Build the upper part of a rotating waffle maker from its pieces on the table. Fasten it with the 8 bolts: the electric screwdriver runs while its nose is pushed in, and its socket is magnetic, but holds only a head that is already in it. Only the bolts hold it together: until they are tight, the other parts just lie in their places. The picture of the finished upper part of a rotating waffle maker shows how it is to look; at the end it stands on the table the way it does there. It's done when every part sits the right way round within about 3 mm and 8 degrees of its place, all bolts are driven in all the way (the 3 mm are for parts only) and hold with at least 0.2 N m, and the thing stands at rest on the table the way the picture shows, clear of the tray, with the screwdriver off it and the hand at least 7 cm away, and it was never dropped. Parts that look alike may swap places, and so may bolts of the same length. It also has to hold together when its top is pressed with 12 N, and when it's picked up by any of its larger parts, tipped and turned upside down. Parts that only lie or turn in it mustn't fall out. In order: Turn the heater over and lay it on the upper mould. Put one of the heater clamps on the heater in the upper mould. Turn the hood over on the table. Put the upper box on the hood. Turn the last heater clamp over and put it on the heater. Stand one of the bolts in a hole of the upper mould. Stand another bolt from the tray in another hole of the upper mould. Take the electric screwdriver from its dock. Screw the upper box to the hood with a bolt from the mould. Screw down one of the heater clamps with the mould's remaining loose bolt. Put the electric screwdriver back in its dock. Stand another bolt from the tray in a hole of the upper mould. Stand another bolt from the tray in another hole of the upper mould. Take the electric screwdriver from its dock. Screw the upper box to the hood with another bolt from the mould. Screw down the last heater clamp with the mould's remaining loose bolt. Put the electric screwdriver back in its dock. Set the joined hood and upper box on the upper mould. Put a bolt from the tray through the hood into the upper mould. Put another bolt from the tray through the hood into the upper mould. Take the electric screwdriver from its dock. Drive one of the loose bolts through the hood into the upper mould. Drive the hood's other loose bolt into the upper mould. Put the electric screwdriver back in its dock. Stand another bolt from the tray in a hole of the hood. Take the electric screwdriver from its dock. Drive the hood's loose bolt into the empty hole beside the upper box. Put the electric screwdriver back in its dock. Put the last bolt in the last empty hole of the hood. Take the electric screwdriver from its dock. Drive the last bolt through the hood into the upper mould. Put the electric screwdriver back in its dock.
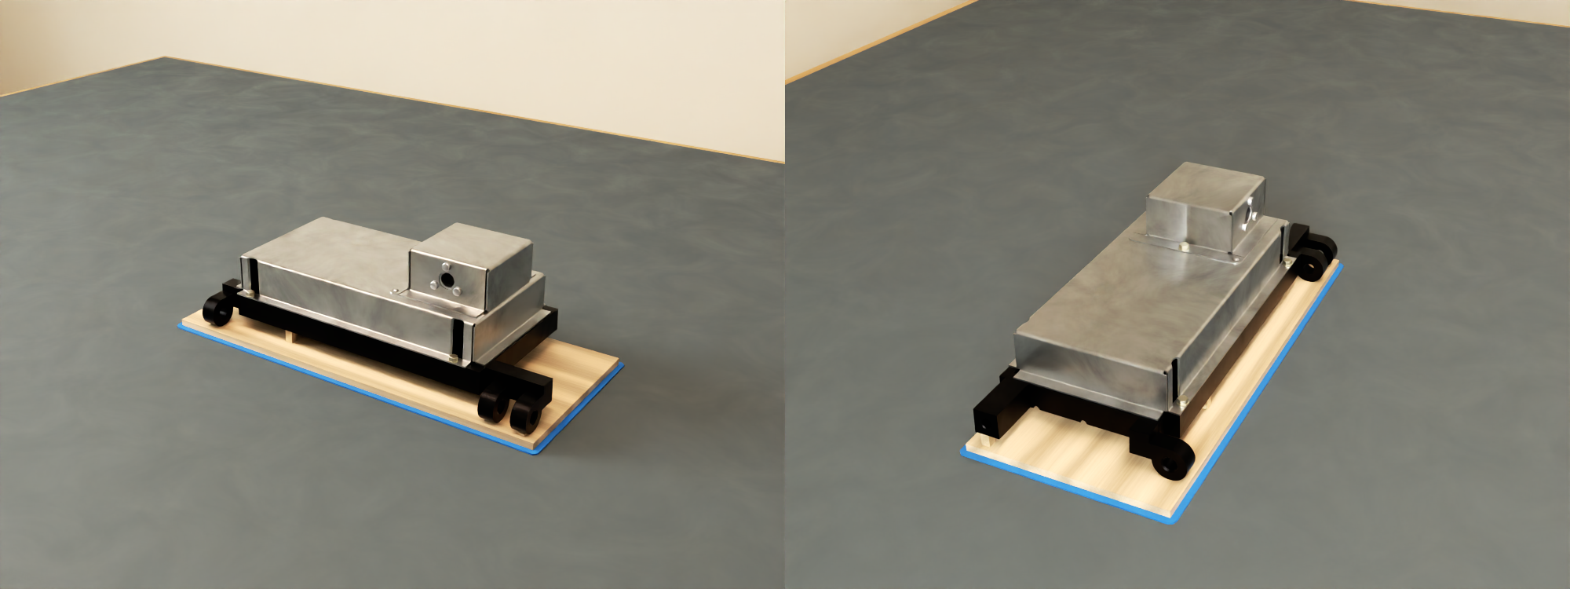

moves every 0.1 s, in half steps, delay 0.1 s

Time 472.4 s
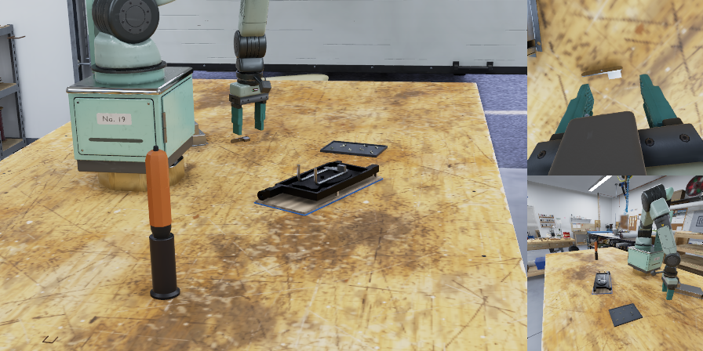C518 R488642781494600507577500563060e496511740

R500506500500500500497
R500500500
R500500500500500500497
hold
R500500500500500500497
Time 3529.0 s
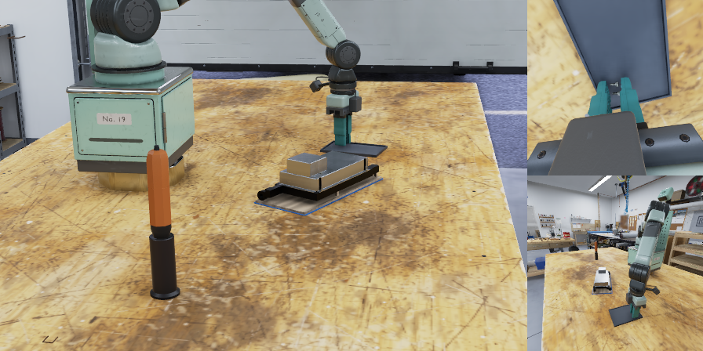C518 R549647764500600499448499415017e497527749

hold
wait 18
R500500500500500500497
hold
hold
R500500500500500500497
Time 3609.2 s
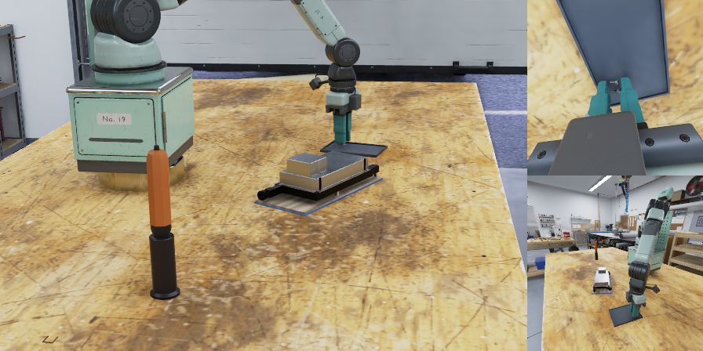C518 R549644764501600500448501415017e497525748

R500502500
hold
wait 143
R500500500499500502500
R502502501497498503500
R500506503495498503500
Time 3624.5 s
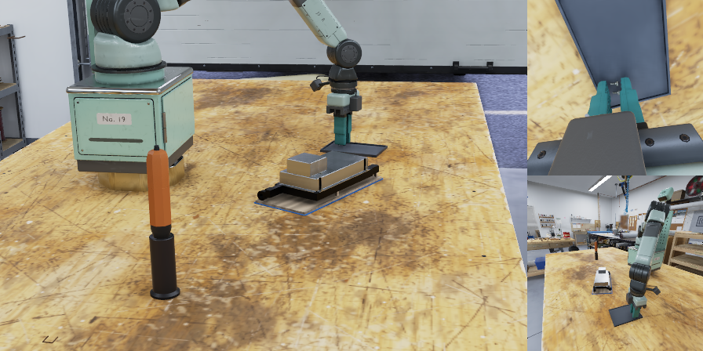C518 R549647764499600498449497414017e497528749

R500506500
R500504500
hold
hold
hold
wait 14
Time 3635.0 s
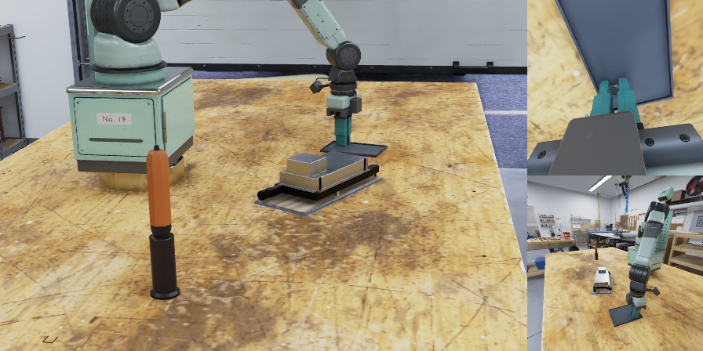C518 R549647764500600499449499414011e497528749

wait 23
R498502499
R498498499
R498492499
R501486498501500498500
hold
R500496500504500498500
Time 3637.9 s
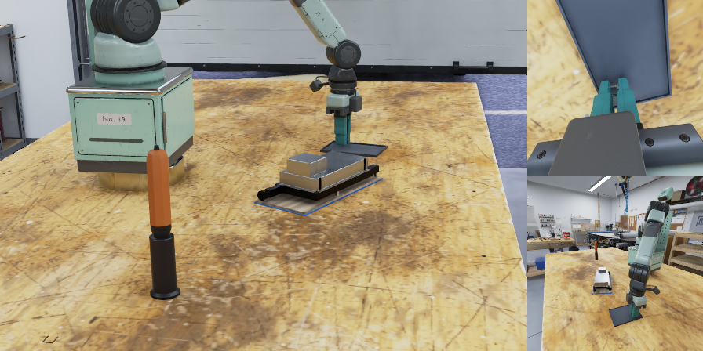C518 R549646764500600499449500414011e497526748

R497502500
hold
R500500500
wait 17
R500502500
R500504500
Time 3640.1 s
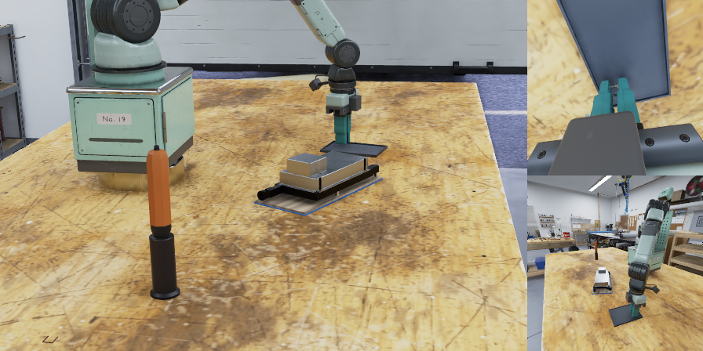C518 R549646764501600501449501414011e497526748

R500506500
R500506500
R500506500
R500506500
hold
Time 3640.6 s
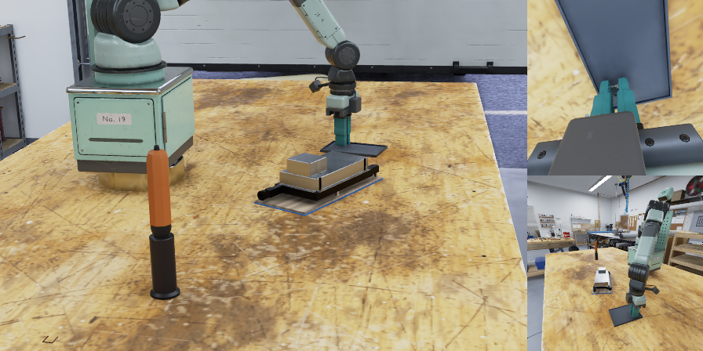C518 R549647764501600501449501414011e498527748

R500504500
hold
R500500500
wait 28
R500500500500500500506
hold
hold
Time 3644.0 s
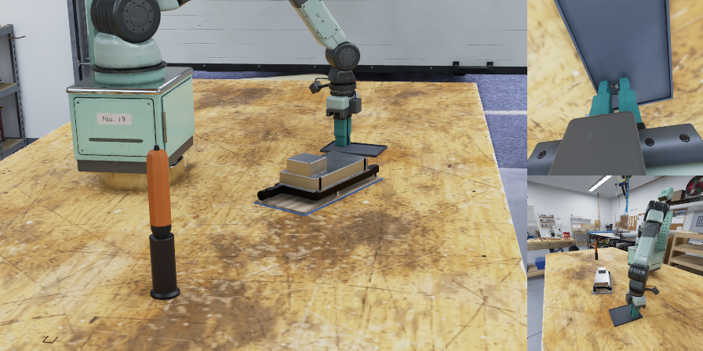C518 R549647764501600501449501414017e498527748

hold
hold
hold
hold
hold
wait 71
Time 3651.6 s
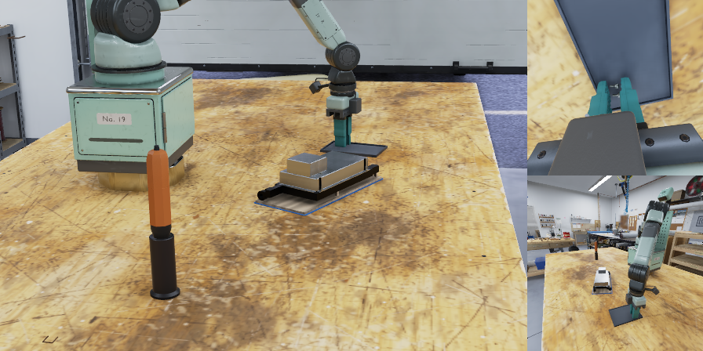C518 R549647764501600501449501414017e498527748

hold
hold
hold
hold
hold
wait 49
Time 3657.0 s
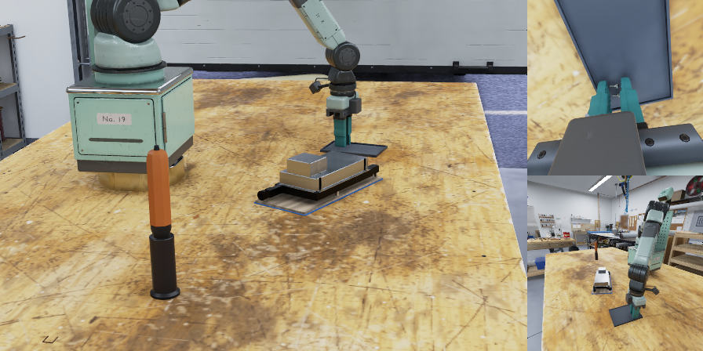C518 R549647764501600501449501414017e498527748

hold
hold
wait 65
R500496500
R500490500
R500484500500502500500
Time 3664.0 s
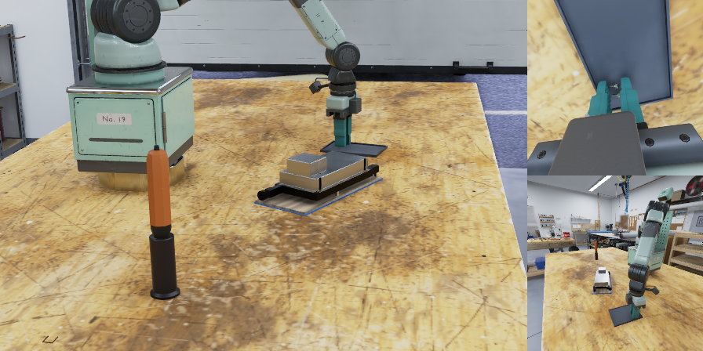C518 R549647764501600501449501414017e498526748

R499482502499504502500
R499488502
R502498501
R500504500500502500500
hold
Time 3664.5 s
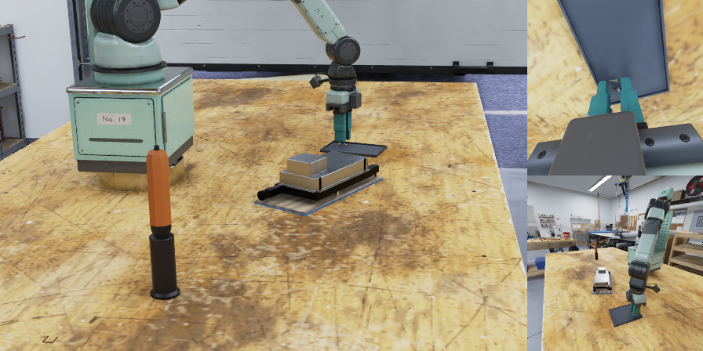C518 R549644764500600500447500415017e497525748

hold
hold
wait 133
R500502500499498502500
R500504500496494502500
R500506500
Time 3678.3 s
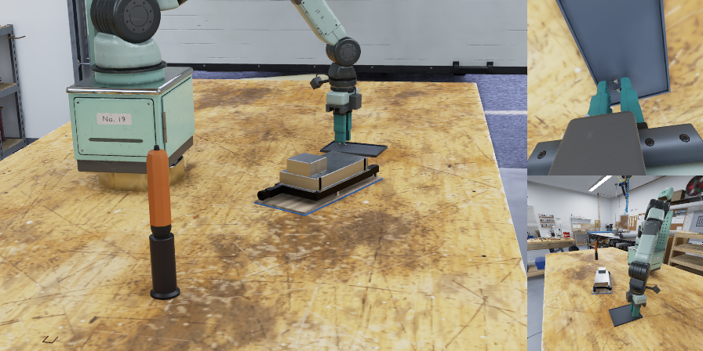C518 R549645764500600499448499414017e497526749

R501506498
R501508498
R500508500
R500508500
R502508501
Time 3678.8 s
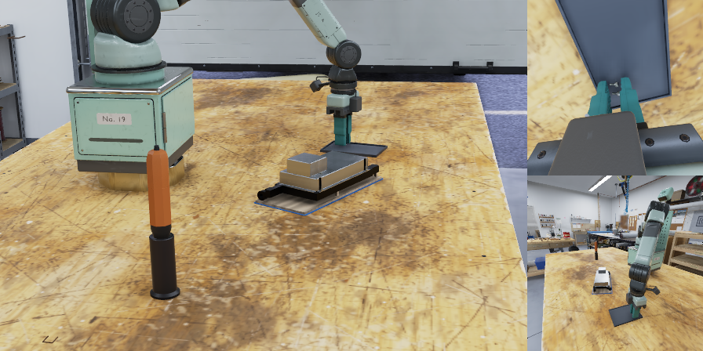C518 R549647764499600498449498414017e497528749

R502506501
R500504500
hold
hold
hold
hold
hold
hold
hold
hold
hold
hold
hold
hold
hold
hold
hold
hold
hold
R500502500
hold
R500500500500500500500
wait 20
R500502500
hold
hold
hold
hold
hold
hold
hold
hold
hold
hold
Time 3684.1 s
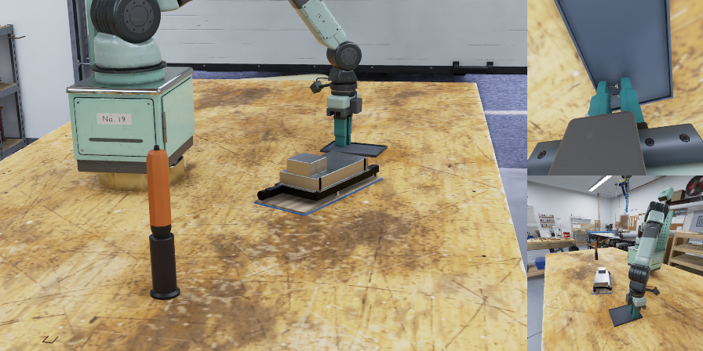C518 R549647764499600499449499414017e498528749

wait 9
R500502500500500500497
hold
hold
R500502500500500500497
hold
R500502500500500500497
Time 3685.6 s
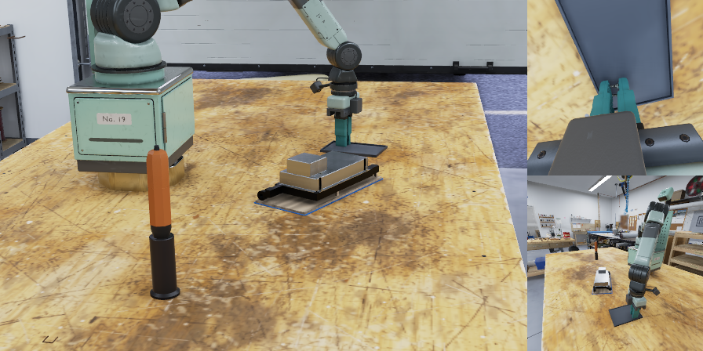C518 R549647765499600499449499414011e498528749

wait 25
R498498499
R498494499
R500490500
R500490500501500498500
R498496499504500498500
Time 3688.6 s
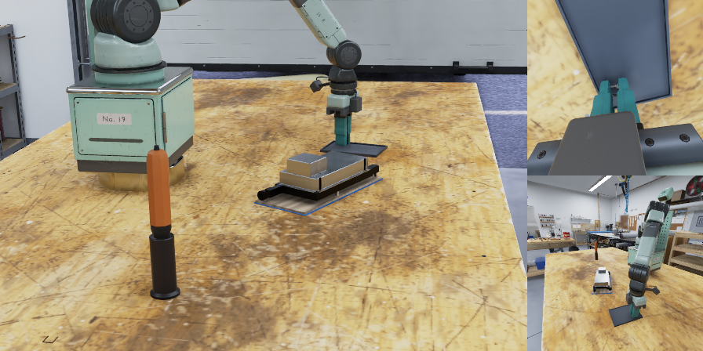C518 R549646764500600499449499414011e497526748

hold
hold
hold
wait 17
R500502500
R500504500
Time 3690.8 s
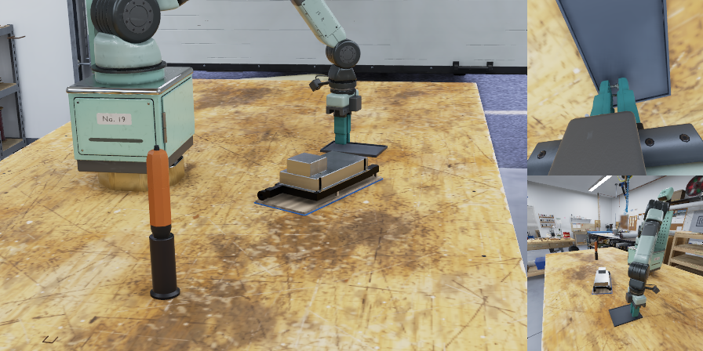C518 R549646764500600501449501414011e498526747

R500506500
hold
R500504500
R500504500
R500506500
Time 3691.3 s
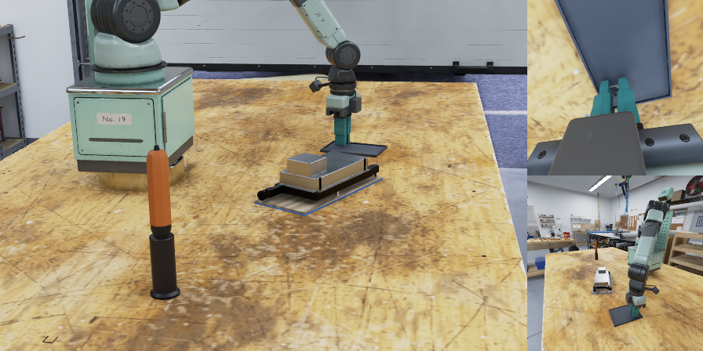C518 R549647764500600501449501414011e498527748

hold
R500502500
R500500500
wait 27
R500500500500500500506
hold
hold
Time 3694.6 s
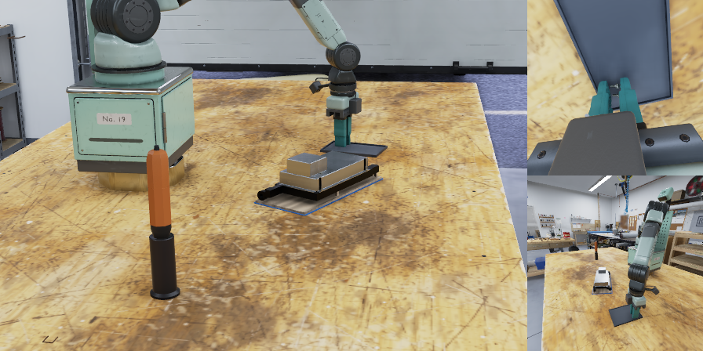C518 R549647764500600501449501414017e498527748

hold
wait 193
R500498500
R500492500
R500484500500502500500
R500482500
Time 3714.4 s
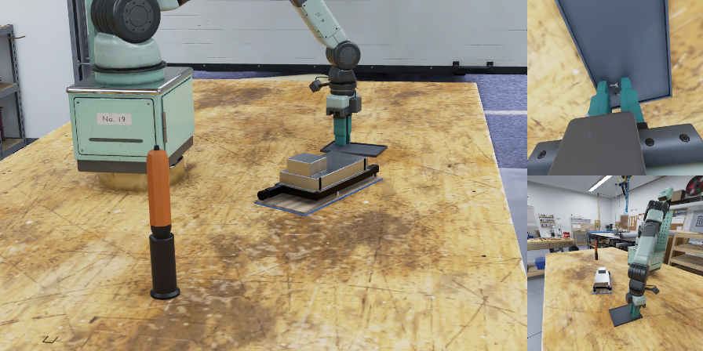C518 R549646764500600501449501414017e498526747

R502486501500502500500
R500494500499502502500
R500502500
R500504500500502500500
hold
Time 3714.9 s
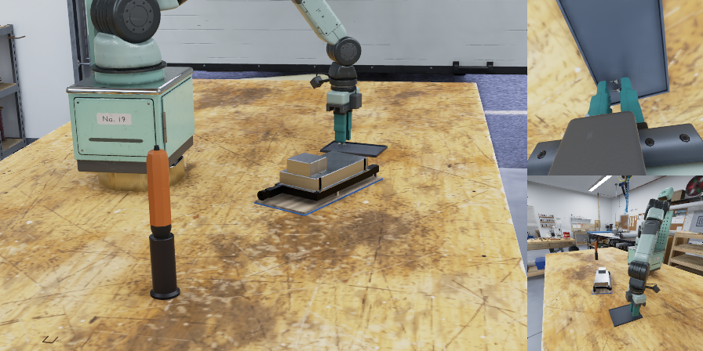C518 R549645764500600500447500415017e497525748

hold
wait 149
R499500502497496500500
R499502502496492502500
R499506502
R500508500
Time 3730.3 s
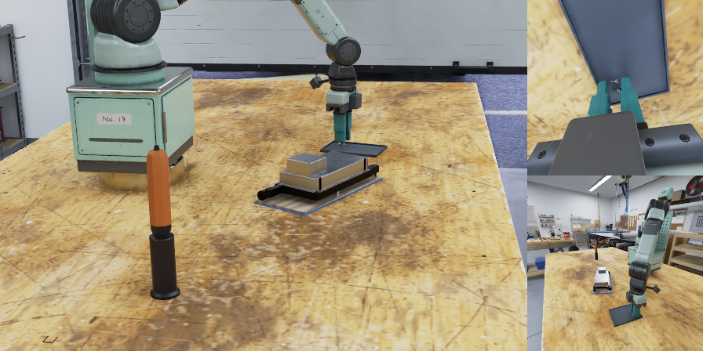C518 R549645765499600499450499414017e497526748

R500508500
R500508500
R500508500
R500508500
R500506500
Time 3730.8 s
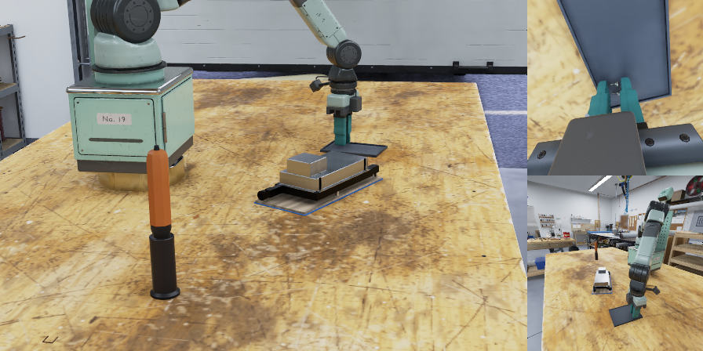C518 R549647764499600499450498414017e498528749

hold
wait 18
R500500500500500500497
hold
hold
R500500500500500500497
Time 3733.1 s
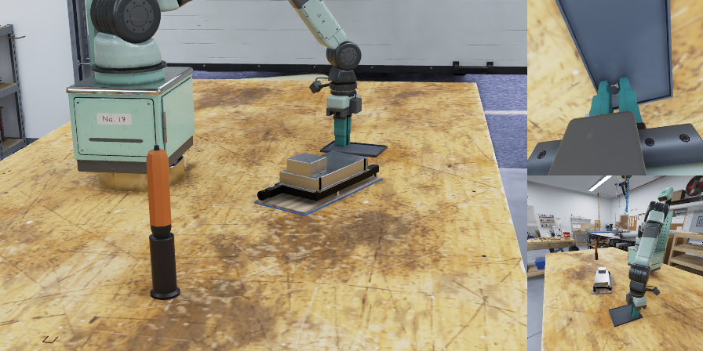C518 R549647765499600499450499414011e498528749

hold
R500500500500500500497
hold
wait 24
R500496500
R500492500
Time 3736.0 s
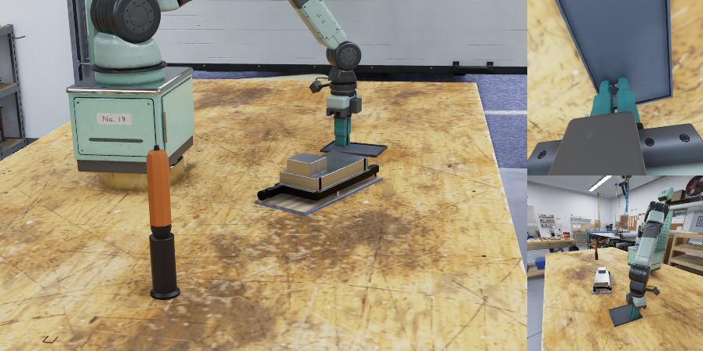C518 R549647764499600499450499414011e497528749

R500490500
R500492500501502498500
R500498500
R500504500
hold
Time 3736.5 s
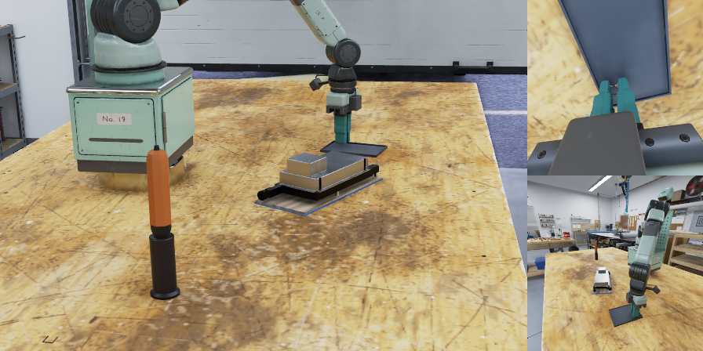C518 R549646765500600499449499414011e497526748

hold
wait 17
R500502500
R499504502
R500506500
R500506500
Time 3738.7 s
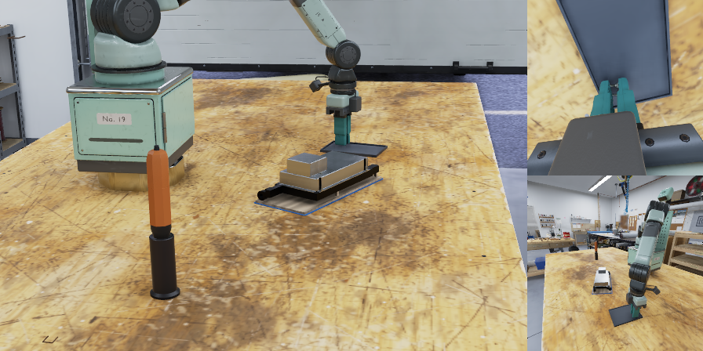C518 R549647765500600499449499414011e497527748

hold
R500504500
R500504500
R500500500
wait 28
R500500500500500500506
hold
hold
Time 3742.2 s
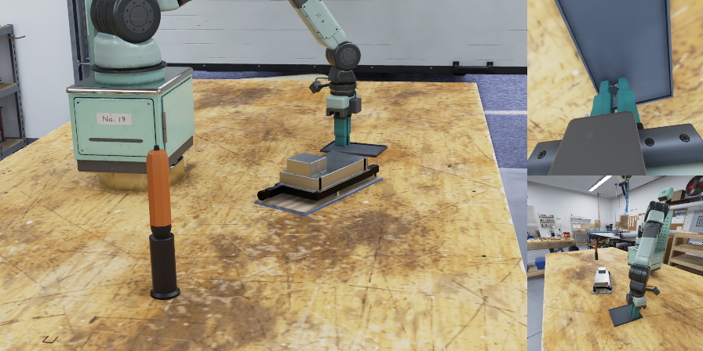C518 R549647765500600499449499414017e498528748

hold
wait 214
R500496500
R500490500503498500500
R499486502504492498500
R498484499507484495500
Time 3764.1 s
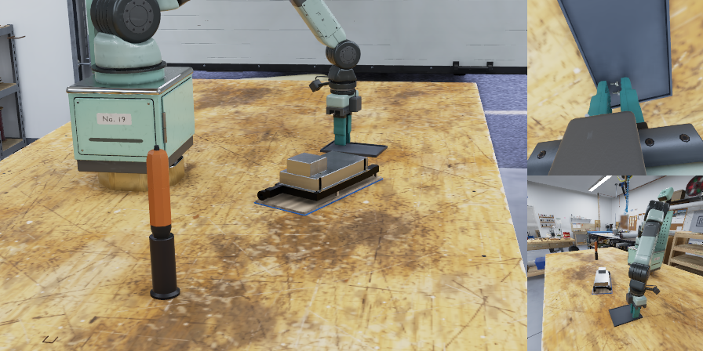C518 R549646765500600501451501413017e498526747

R500484500510476490500
R501486498513472490497
R500490500515468489500
R501490498514466486500
R500488500513468485500
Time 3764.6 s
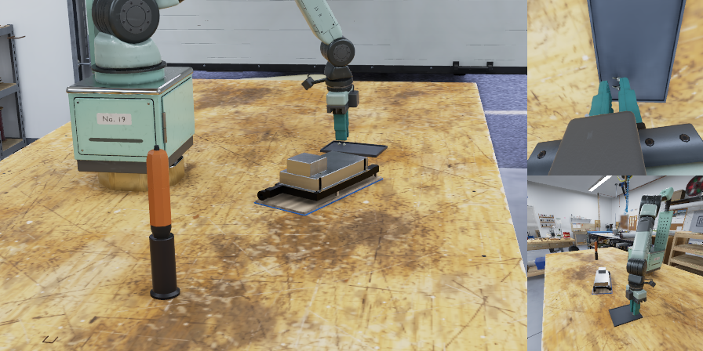C518 R549642765509599513476515404014e500518737

R499488502513468485500
R499488502513468485500
R500490500512468482500
R500490500512468482503
R500490500511470480500
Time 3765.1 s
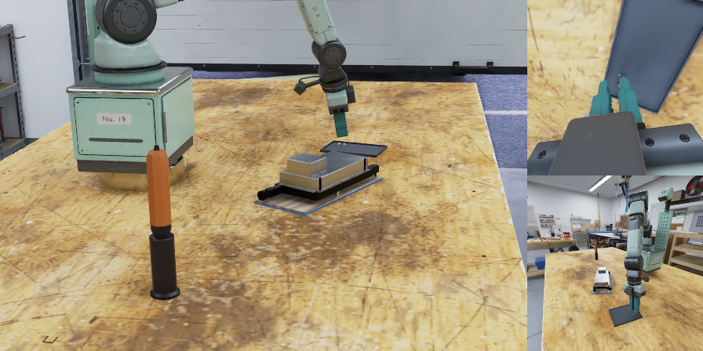C518 R549639765519594529511527404016e505514722

R500490500509470479500
R497490503509470479497
R499490502509470479500
R499490502508472478500
R499490502508472475500
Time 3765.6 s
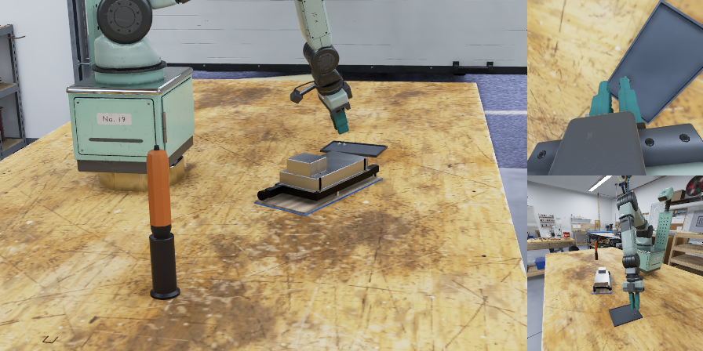C518 R549637765527587540538529412014e509515708

R497490503508472475500
R499492502508472475500
R499492502506472474500
R497490503504474473503
R499488504504474473500
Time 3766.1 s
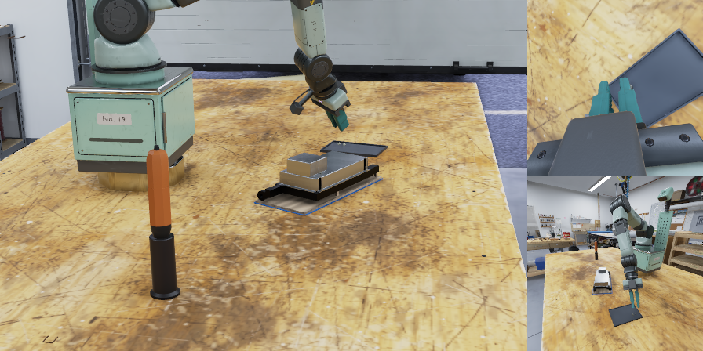C518 R548634766536576554567519428014e511518698

R497490503504476473500
R499490502506476471497
R499492504504478473500
R500498503503482474500
R497502503502486481500
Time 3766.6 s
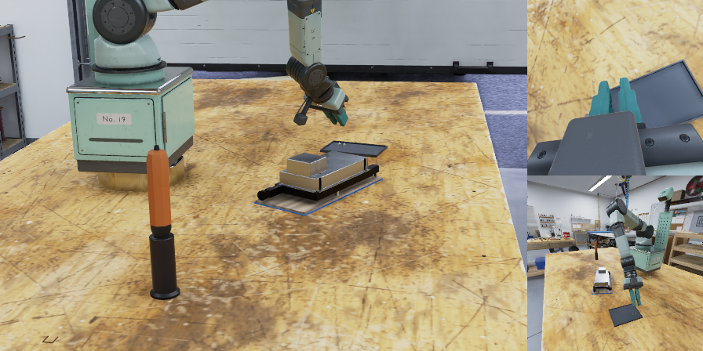C518 R548632767541566563581504442014e512521693

R497504500502492488500
R499502502501496496500
hold
R500500500500500500503
hold
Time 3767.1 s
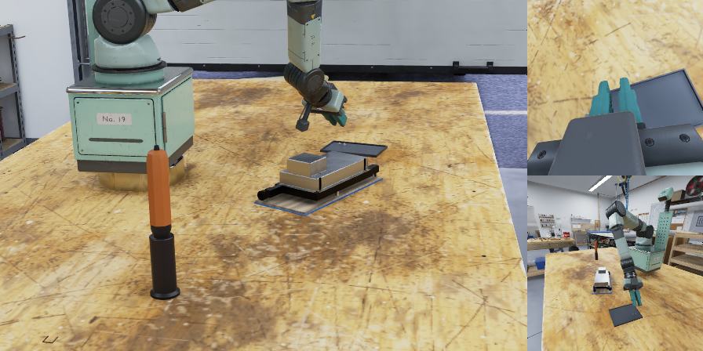C518 R548632767542563565584500445017e513523692

R500500500500500500497
hold
R500500500500500500497
hold
hold
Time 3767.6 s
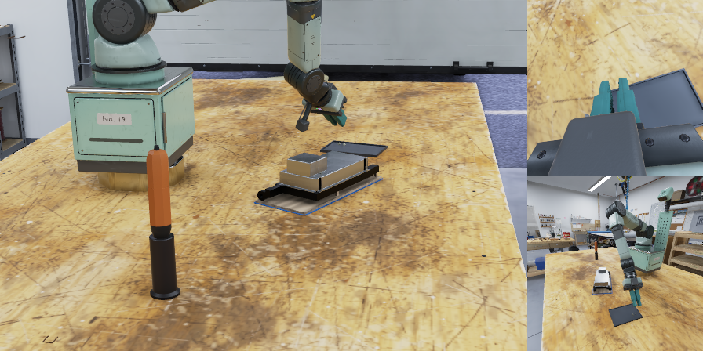C518 R548632767542563565584500445011e513523692

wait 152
R500496500499502502500
R501492498499506507500
R503492497499510514500
R504494495499514520500
R504500498497520526500
R503506497497524529500
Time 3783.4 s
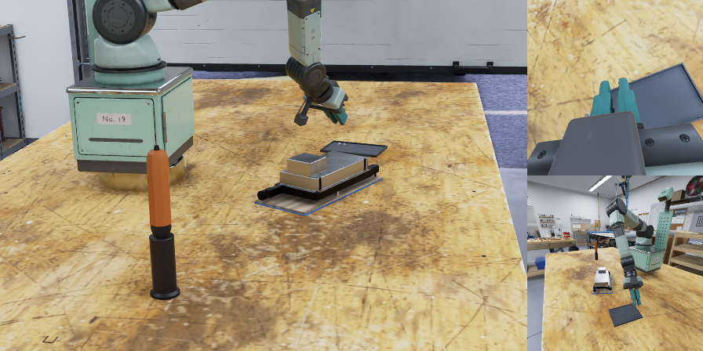C518 R548631766540568561578509439011e511519693

R503506497496526530500
R503508497496526530500
R501508498494526529500
R501508498496526527500
R501506498494528526500
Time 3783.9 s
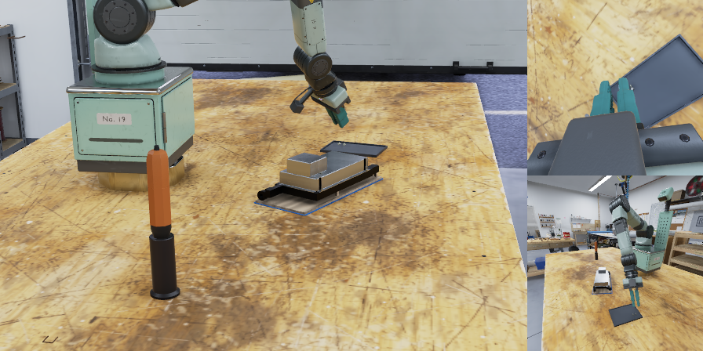C518 R549633766533580550557525422011e510515700

R503508497494530526500
R501506498492530525500
R501508498492530525505
R502508501491530524500
R501510498491530524500
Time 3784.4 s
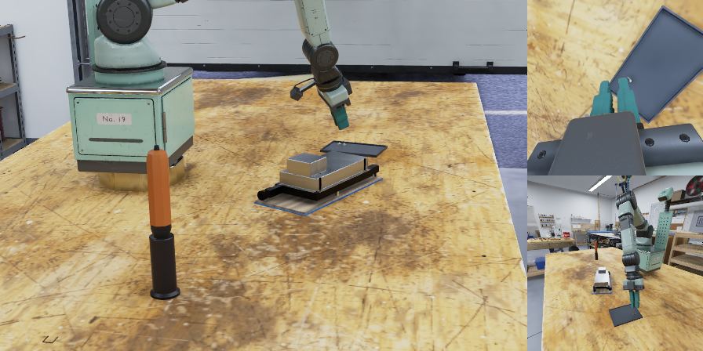C518 R549635765525589537528531409016e507512713

R501510498491530521500
R501510498489532520500
R500508500489532520500
R501508498489532520500
R500508497488534518500
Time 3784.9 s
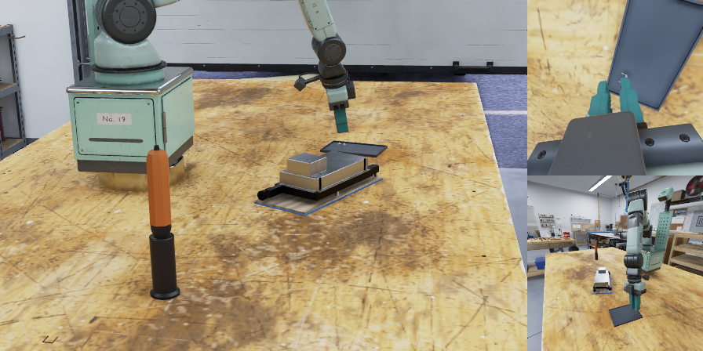C518 R549638765514596522492524403016e502513728

R500508500487534515500
R500508500486532514500
R501510498486534514500
R501510498486534514500
R500512497485532511500
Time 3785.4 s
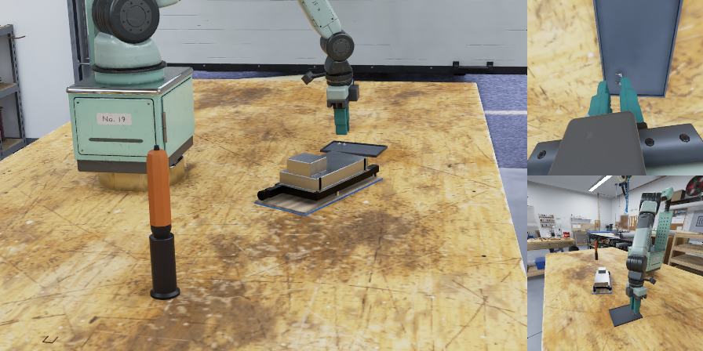C518 R549640764506599509463511408016e498518743

R500516500488526508500
R500520500492518506500
R500520500495510503500
R499514502496504502500
R499508502499502502500
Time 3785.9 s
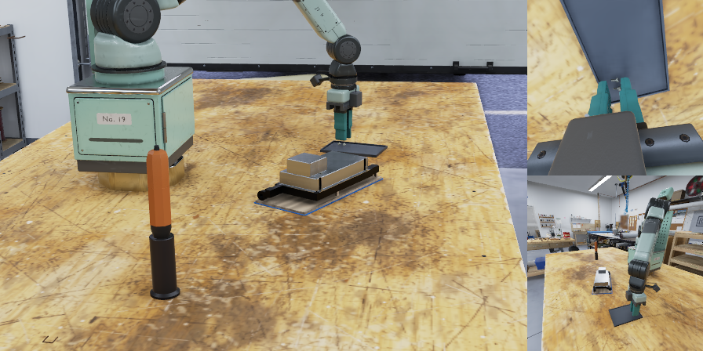C518 R549644765500600500447500416016e496525749

hold
hold
hold
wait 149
R498502499498498499500
R498504499497496500500
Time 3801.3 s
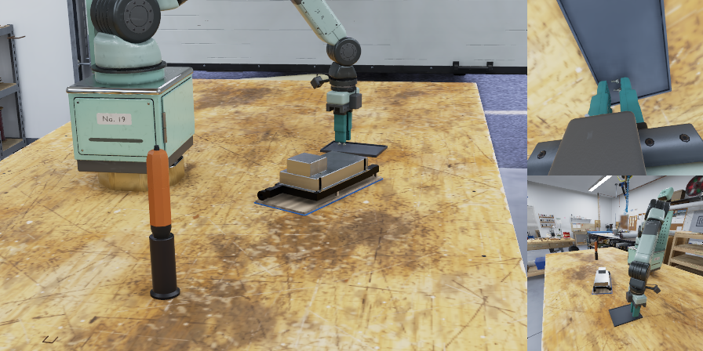C518 R549645765500600500447500415016e497526749

R498506499
R501506498
R501506498
R500508500
R498508499
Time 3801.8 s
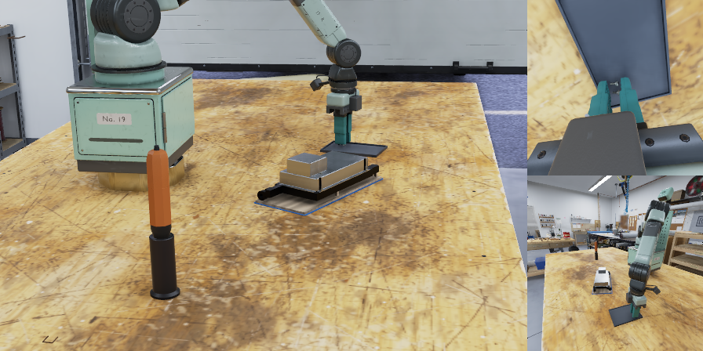C518 R549647764500600499448499415016e497527749

R498508499
R500506500
hold
hold
hold
hold
hold
hold
R500500500
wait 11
R500500500500500500497
hold
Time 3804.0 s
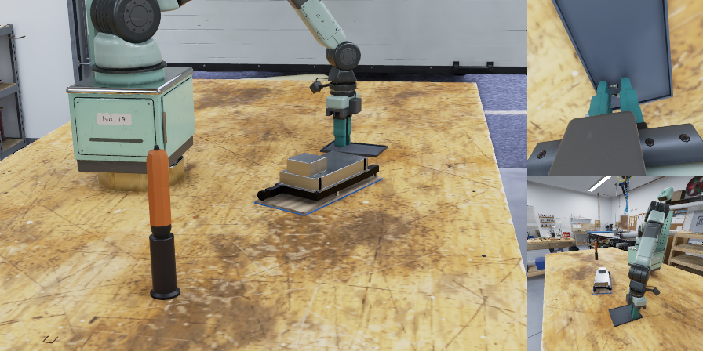C518 R549647764500600499448499415016e497528749

hold
R500500500500500500497
hold
R500500500500500500497
hold
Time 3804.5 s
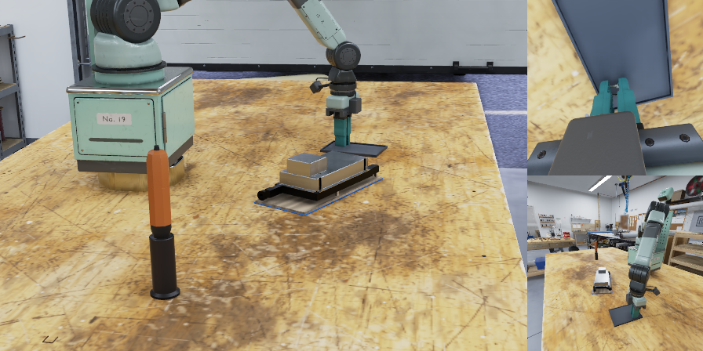C518 R549647764500600499448499415011e497528749

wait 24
R500496500
R500492500
R498488493
R491486485
R489492475501498498500
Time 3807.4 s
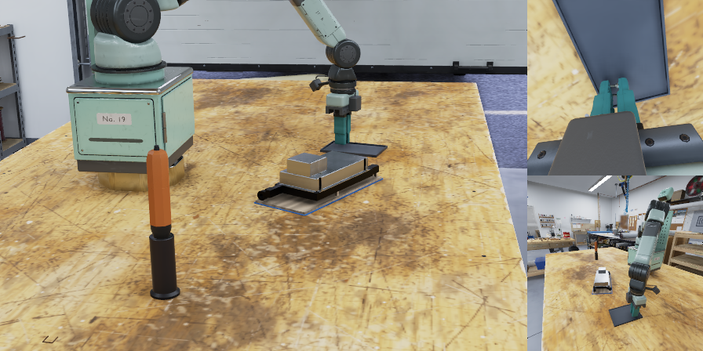C518 R548645762500600499448499415011e497525748

R487498471
R490506474
R493508484
R496506492
hold
